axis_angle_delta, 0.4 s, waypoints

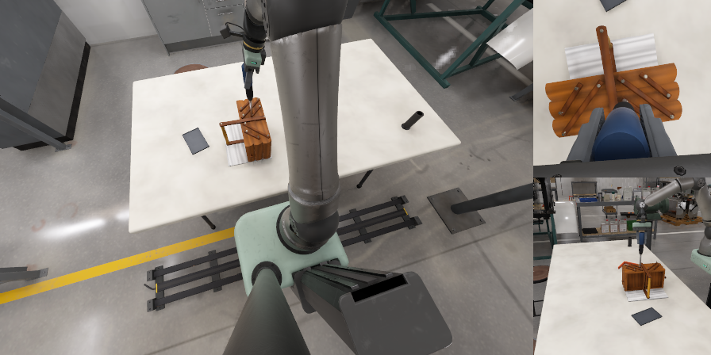R 584 40 338, 4 26 -97, 99 -14 0, 34. Base. Camera -10 134 800, 39 -11 -91, -28 -96 0

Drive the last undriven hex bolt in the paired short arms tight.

position: 0.0 0.0 -0.2; gripper: 2.4
base: 0.0 0.0 0.0
